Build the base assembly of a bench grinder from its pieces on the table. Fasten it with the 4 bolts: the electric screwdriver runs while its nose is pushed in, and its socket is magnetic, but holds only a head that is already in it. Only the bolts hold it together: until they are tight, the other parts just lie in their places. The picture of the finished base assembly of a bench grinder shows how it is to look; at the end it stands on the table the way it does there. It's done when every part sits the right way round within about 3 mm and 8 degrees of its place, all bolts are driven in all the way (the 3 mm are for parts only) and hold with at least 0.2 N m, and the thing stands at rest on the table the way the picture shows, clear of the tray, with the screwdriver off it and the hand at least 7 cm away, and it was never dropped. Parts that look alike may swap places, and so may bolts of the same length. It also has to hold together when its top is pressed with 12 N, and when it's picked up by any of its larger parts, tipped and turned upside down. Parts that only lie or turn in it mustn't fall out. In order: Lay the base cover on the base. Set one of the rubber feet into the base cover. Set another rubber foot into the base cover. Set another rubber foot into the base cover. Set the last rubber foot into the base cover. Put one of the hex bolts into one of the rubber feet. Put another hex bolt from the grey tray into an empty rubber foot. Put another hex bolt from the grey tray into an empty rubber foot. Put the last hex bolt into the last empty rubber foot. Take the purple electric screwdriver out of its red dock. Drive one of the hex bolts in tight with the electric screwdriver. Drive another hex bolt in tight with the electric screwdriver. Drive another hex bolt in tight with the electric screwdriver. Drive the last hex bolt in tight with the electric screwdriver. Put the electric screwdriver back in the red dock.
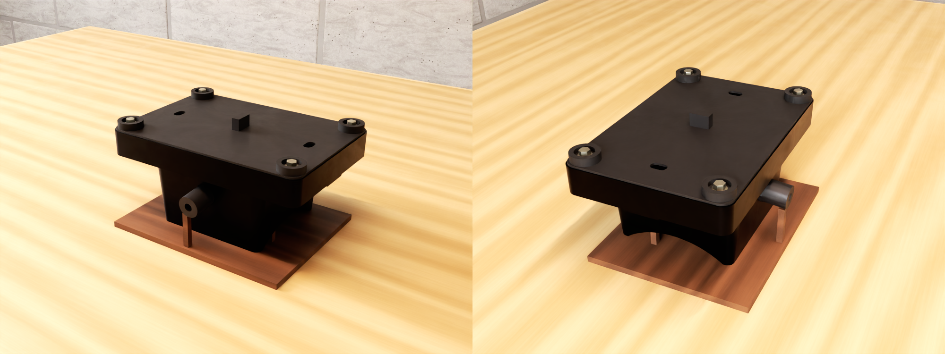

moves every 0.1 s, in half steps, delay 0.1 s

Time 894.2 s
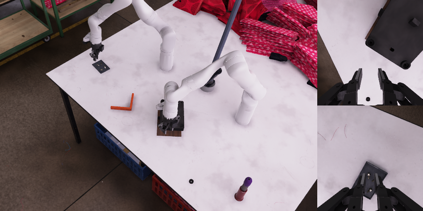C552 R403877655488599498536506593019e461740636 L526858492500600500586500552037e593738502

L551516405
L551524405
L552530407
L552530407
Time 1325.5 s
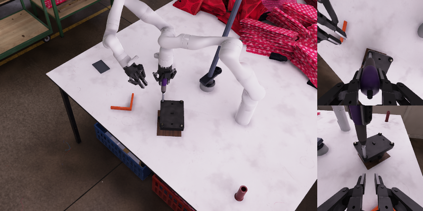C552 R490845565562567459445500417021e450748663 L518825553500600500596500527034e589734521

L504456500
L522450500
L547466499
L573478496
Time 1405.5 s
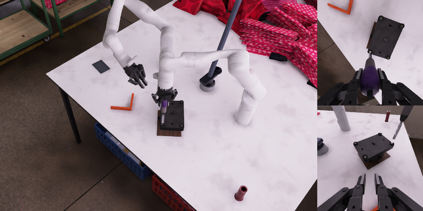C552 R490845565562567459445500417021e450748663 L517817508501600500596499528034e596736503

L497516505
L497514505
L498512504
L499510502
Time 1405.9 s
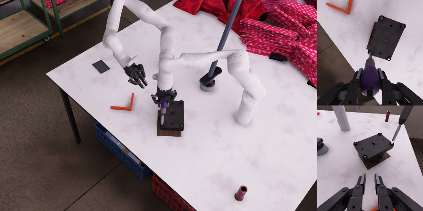C552 R490845565562567459445500417021e450748663 L517820509501600500596499528034e595736503

L500508500
L500508500499498502500
L502506501499484502500
L502502501500470500500
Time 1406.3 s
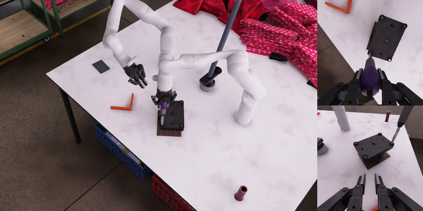C552 R490845565562567459445500417021e450748663 L517823509501600500596499528034e595737503

L503504504500462500500
L503504504500460500500
L503504504500460500500
L502502501500460500500
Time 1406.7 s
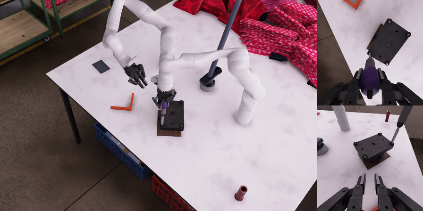C552 R490845565562567459445500417021e450748663 L517823509500600500586500551034e596735505

L502500501503460499500
L502500501503460499500
L502500501501462498500
L501500503501462498500
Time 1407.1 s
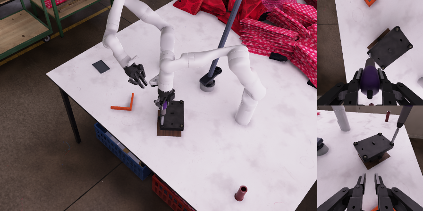C552 R490845565562567459445500417021e450748663 L517823509500600500567500574034e596734508

L502500501503460499500
L502500501503460499500
L502500501501462498500
L502500501501466498500
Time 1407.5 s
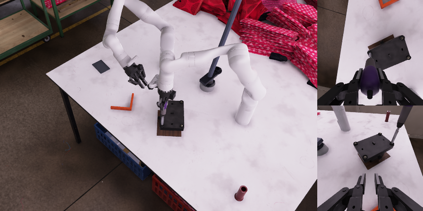C552 R490845565562567459445500417021e450748663 L517823509500600500543500590034e596733510

L500500500501492498500
L497500496501522498500
L495500496501538498500
L496502494503540499500
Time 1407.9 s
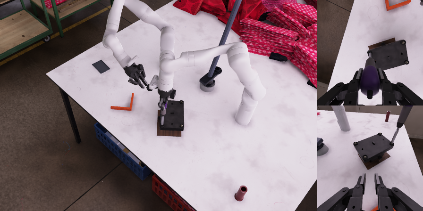C552 R490845565562567459445500417021e450748663 L517823509500600499538500593034e596733511

L496502494500540500500
L495500496500540500500
L497500501500540500500
L500500504499536502500
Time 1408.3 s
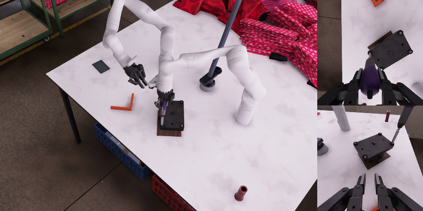C552 R490845565562567459445500417021e450748663 L517823508501600500563499578034e595735508

L503500504499524502500
L505500498
L502500496
L498500499
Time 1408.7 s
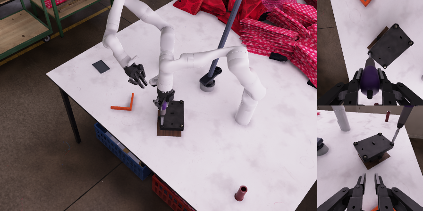C552 R490845565562567459445500417021e450748663 L517823508500600500576500565034e596735507

hold
hold
hold
hold
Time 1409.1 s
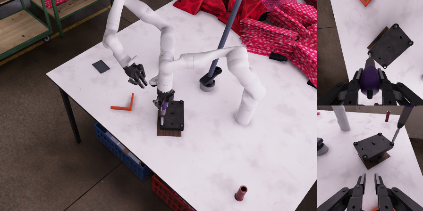C552 R490845565562567459445500417021e450748663 L517824508501600500576499565034e595735507

hold
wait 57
L500502500500508500500
L500506500500524500500
L500510500500536500500
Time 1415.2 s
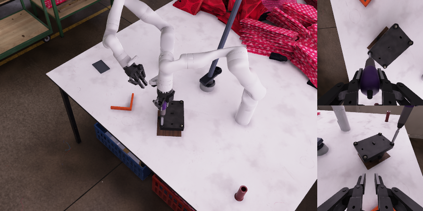C552 R490845565562567459445500417021e450748663 L517824508501600500577499564034e595735507

L501512498500540500500
L500512500500540500500
L498512499500540500500
L499510497500532500500e500508482
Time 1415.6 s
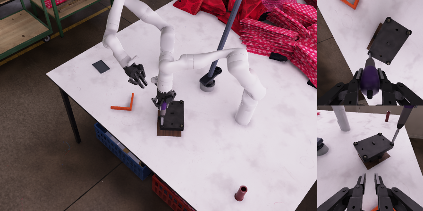C552 R490845565562567459445500417021e450748663 L517824509501600500591500541034e595736505

hold
L501510498
hold
L500510500
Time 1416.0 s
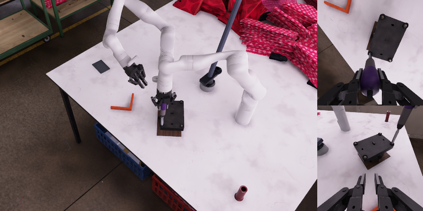C552 R490845565562567459445500417021e450748663 L517824509501600500596499528034e595737502

hold
L501510498
hold
hold
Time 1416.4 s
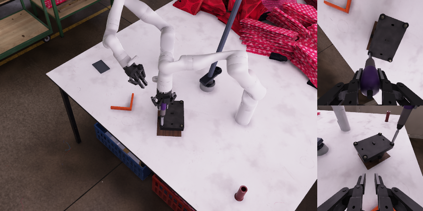C552 R490845565562567459445500417021e450748663 L517825509501600500596499528034e595737503

hold
L498510499
hold
hold
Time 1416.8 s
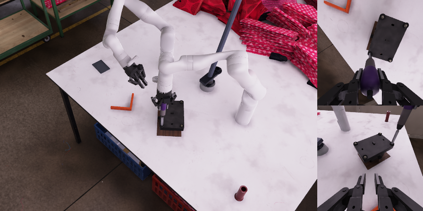C552 R490845565562567459445500417021e450748663 L517825509501600500596499528034e595737502

L501510498
hold
hold
L500510500
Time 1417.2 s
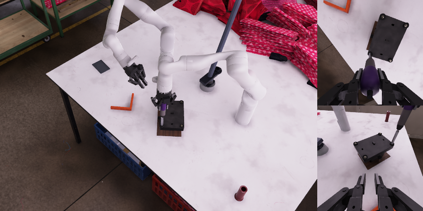C552 R490845565562567459445500417021e450748663 L516825509501600500596499528034e595737502

hold
hold
hold
L500510500
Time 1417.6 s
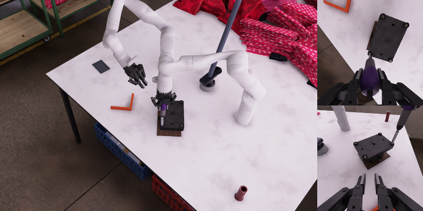C552 R490845565562567459445500417021e450748663 L517825509501600500596499528034e595737502

hold
L500510500
L501510498
hold
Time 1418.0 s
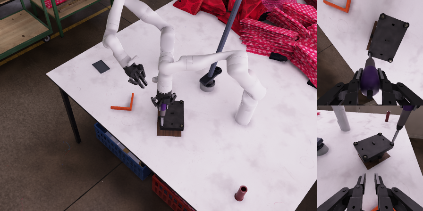C552 R490845565562567459445500417021e450748663 L517826509501600500596499528034e595737502

L501510498
hold
L500510500
hold
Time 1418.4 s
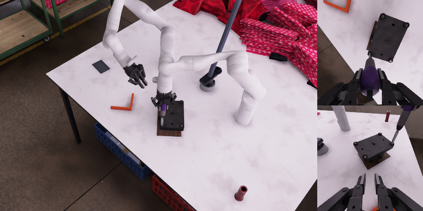C552 R490845565562567459445500417021e450748663 L517826509501600500596499528034e595737502

L500510500
hold
hold
hold
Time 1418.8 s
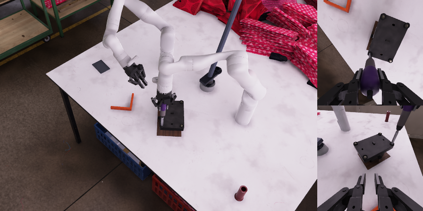C552 R490845565562567459445500417021e450748663 L517826509501600500596499528034e595737502

hold
hold
hold
hold
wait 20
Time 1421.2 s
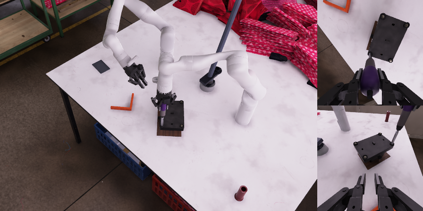C552 R490845565562567459445500417021e450748663 L517826509501600500596499528034e595737502

hold
hold
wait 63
L500504500
L500492500
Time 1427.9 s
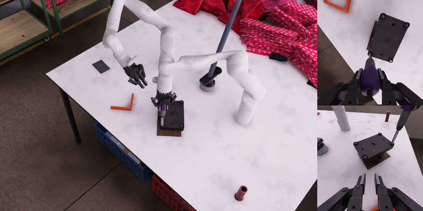C552 R490845565562567459445500417021e450748663 L517826509501600500596499528034e595737502

L501478498
L504464500
L516448499
L538458499
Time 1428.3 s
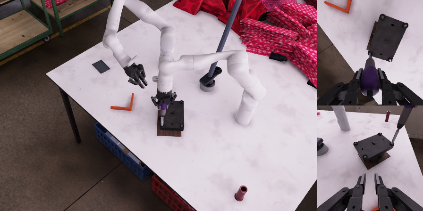C552 R490845565562567459445500417021e450748663 L517822508500600500596500528034e596736503

L563474495500500500500
L585482494
L593488496
L591496495
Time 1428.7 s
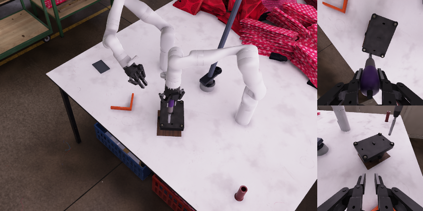C552 R490845565562567459445500417021e450749663 L529816508500600500596500528034e608730505

L576504495
L552508498
L529508501
hold
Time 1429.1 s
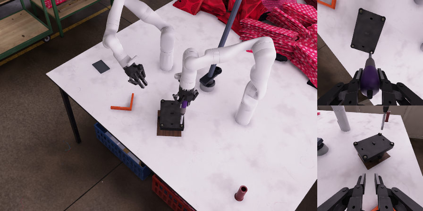C552 R490845565562567459445500417021e450749663 L544817507500600500596500528034e623723510

hold
L500498500
hold
hold
hold
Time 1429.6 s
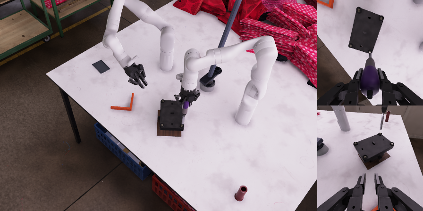C552 R490845565562567459445500417021e450748663 L546818507500600500596500528034e623723511

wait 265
L500502500
L497508501
L496514503
L496516503
L496512503
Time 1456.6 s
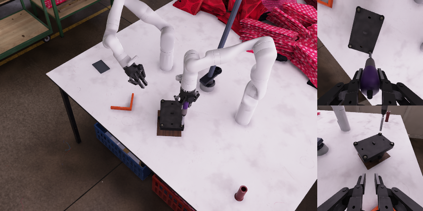C552 R490845565562567459445500417021e450748663 L545820507501600500596500528034e623723510

L497508501
L498508499
L501508498
L501506498500492500500
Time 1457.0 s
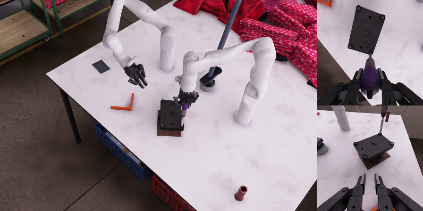C552 R490845565562567459445500417021e450748663 L545822507500600500596500528034e622724509

L501502498500478500500
L501502498500466500500
L498500499500462500500
L496500498500460500500
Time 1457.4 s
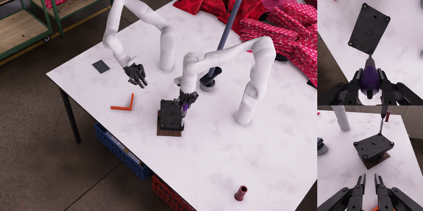C552 R490845565562567459445500417021e450748663 L545823507501600500590499544034e621723510

L498500499497460501500
L501500498499460502500
L501500498499460502500
L501500498499460502500
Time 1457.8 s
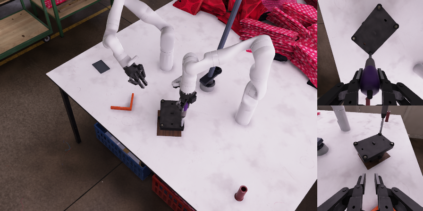C552 R490845565562567459445500417021e450748663 L545823507501600501573499568034e621723512

L500500500497462501500
L500500500497462501500
L498500499498460499500
L501500498497460501500
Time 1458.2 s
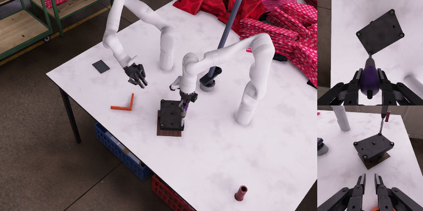C552 R490845565562567459445500417021e450748663 L545823507501600501551499586034e621722514

L501500498497460501500
L503500499497476501500
L502500501499506502500
L501500503499530502500
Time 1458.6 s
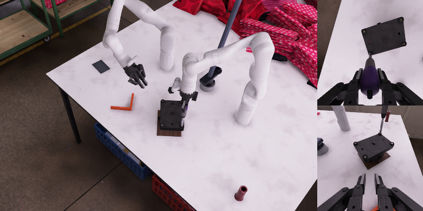C552 R490845565562567459445500417021e450748663 L545823506501600501532499595034e620722516

L503500504498538499500
L502500505498540499500
L504500506500540500500
L503500504500540500500
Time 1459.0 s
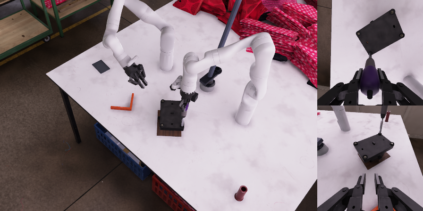C552 R490845565562567459445500417021e450748663 L546823507500600500556500583034e621722515

L502500496500540500500e502504481
L498500495501532498500
L495500497501516498500
L494500504
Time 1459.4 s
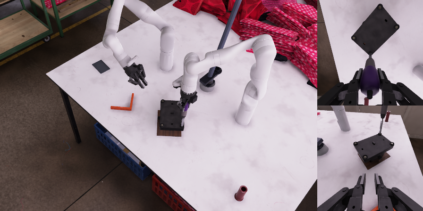C552 R490845565562567459445500417021e450748663 L545823507500600500575500566034e622723513

L498500504
L502500501
hold
hold
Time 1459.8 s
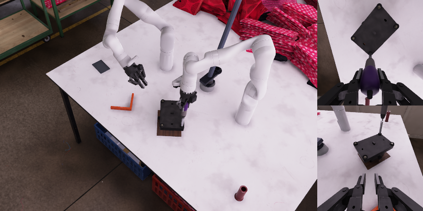C552 R490845565562567459445500417021e450748663 L545823507500600500575500566034e621723512

hold
hold
hold
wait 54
L500502500500508500500
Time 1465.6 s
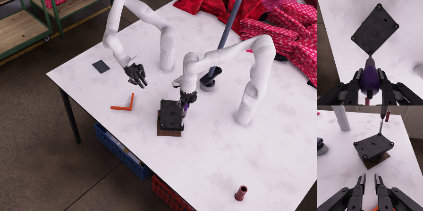C552 R490845565562567459445500417021e450748663 L545823508500600500575500566034e622723512

L500506500500522500500
L500508500500534500500
L501510498500540500500
L500510500500540500500
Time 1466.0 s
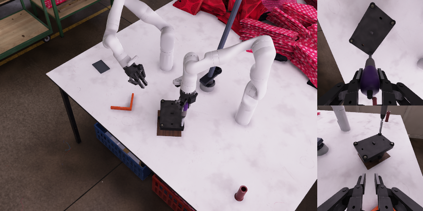C552 R490845565562567459445500417021e450748663 L545824508500600499586500552034e622723511

L501510498500540500500
L500508500500534500500
hold
hold
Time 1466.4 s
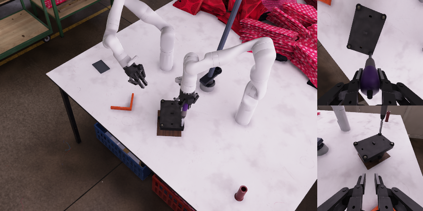C552 R490845565562567459445500417021e450748663 L545824508500600499596500529034e622724509

L501508498
hold
L501508498
L500508500500500500500
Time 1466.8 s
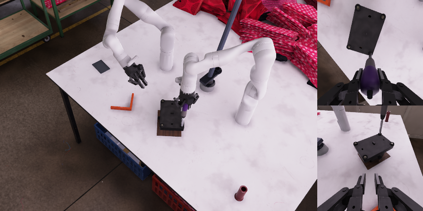C552 R490845565562567459445500417021e450748663 L545824508500600500596500528034e622724509

L500510500
hold
hold
hold
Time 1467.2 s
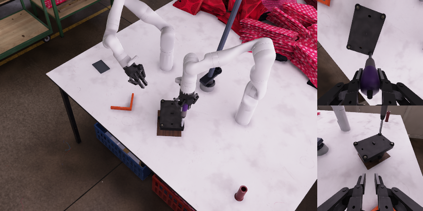C552 R490845565562567459445500417021e450748663 L545825508501600500596500528034e621724509

hold
hold
L501508498
hold
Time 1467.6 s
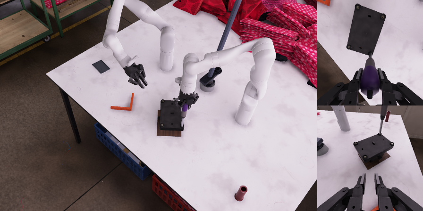C552 R490845565562567459445500417021e450748663 L545825508501600499596500528034e621724509

hold
L502508501
hold
L500508500
